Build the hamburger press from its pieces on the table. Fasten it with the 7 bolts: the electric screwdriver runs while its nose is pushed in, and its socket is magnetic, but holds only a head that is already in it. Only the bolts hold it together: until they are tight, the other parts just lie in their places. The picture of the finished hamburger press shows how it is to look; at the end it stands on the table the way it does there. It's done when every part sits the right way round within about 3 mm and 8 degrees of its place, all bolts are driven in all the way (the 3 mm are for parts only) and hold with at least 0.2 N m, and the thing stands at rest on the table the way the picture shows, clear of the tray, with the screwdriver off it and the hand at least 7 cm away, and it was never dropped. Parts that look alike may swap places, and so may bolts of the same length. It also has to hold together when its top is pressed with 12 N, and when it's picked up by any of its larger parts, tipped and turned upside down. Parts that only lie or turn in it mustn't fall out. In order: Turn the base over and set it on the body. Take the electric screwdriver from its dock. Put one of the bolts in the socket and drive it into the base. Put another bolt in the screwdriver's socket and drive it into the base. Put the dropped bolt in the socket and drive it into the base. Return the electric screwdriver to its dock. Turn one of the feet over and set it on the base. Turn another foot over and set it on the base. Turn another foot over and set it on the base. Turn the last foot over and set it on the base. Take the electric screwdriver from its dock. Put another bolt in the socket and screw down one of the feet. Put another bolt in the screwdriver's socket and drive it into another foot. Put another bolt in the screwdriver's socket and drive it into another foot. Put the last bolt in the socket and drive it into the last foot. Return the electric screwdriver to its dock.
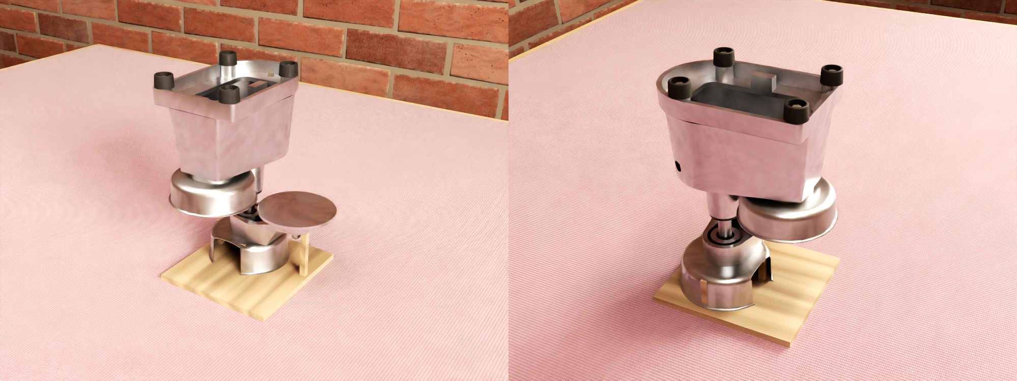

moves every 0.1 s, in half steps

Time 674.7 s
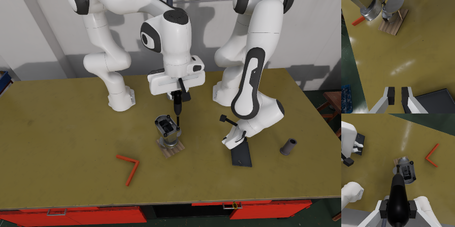C547 R501619382500600499404500472032e418556470 L555689376438578500546536581011e585560451

L549544471481530454500
L551548471485532454500
L551552471487534454500
L549552471489534457500
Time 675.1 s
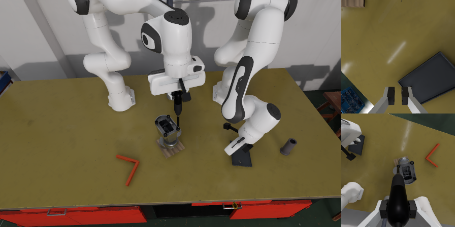C547 R501620383500600498404500472032e418556470 L567700369470595501576524561011e585564443

L545552475490534459500
L543552479494530463500
L532548483495524471500
L521540488496516479500
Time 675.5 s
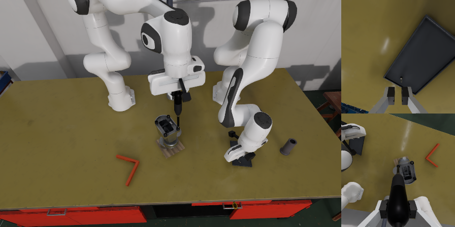C547 R501620383500600498404500472032e418556470 L576710365495600500591505542011e582569434

L509528495497508488500
L504516498
hold
hold
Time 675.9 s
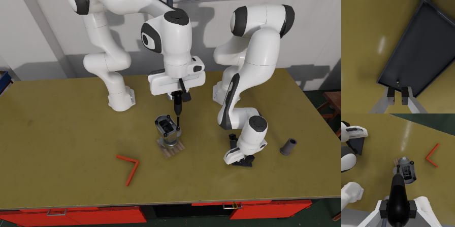C547 R501620383500600498404500472032e418556470 L578714364500600500592500538011e580572431

hold
L500502500
hold
hold
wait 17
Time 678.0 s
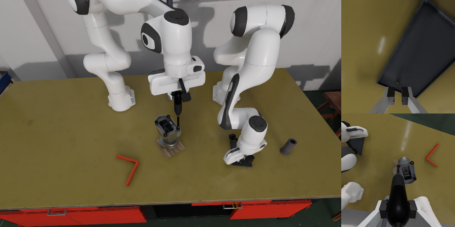C547 R501620383500600498404500472032e418556470 L578714364500600499592500538011e580572431

hold
hold
hold
hold
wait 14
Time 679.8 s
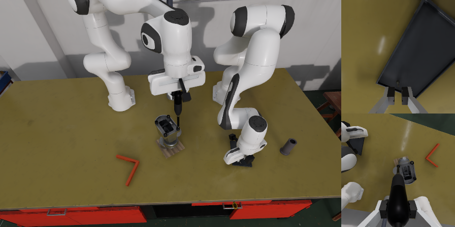C547 R501620383500600498404500472032e418556470 L578714364500600499592500538011e580572431

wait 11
R498500500
R498502500
R498504498
R500506498
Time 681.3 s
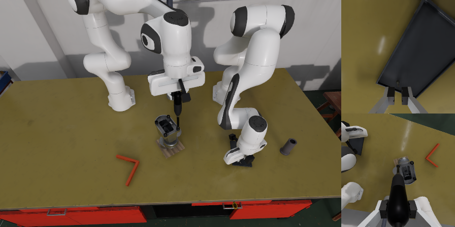C547 R501620383500600498404500472032e418556470 L578714364500600499592500538011e580572431

R500506500
R500504500
R500504500
R500502500
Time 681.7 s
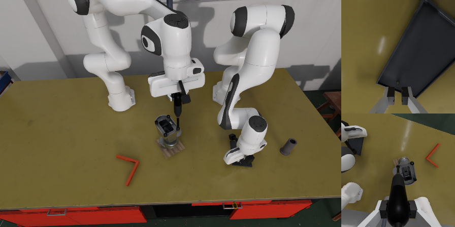C547 R501622382500600499404500472032e418556470 L578714364500600499592500538011e580572431

hold
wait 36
R500500500
R500502500
R500506500
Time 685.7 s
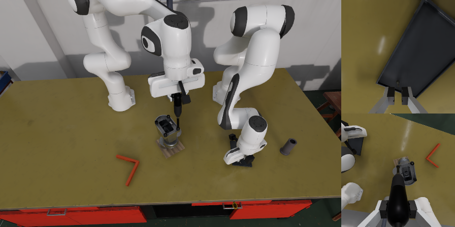C547 R501622382500600498404500472032e418556470 L578714364500600499592500538011e580572431

hold
R500504500
hold
hold
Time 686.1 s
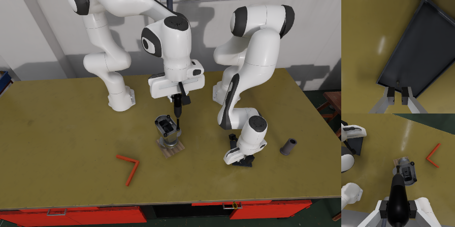C547 R501623382500600499404499472032e419556470 L578714364500600499592500538011e580572431

hold
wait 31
L500502500500502500500
R500504500 L500508502500504500500
R500506500 L500514502500506500500
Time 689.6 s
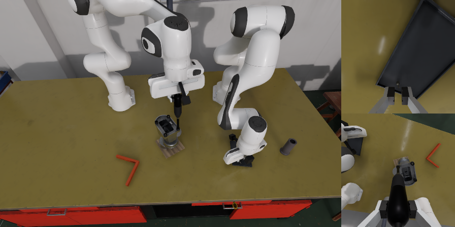C547 R501624382500600499404500472032e419556470 L578715364500600499593500537011e580572430

R498510500 L500518502500506500500
R498510500 L500516502
R500510500 L500514502
L500508500
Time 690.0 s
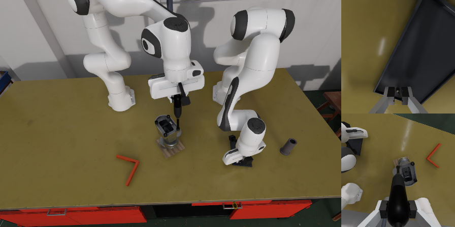C547 R500624382500600499404500472032e419556470 L578718364500600499594500535011e580574428

hold
R500508500
L500500500500500500495
hold
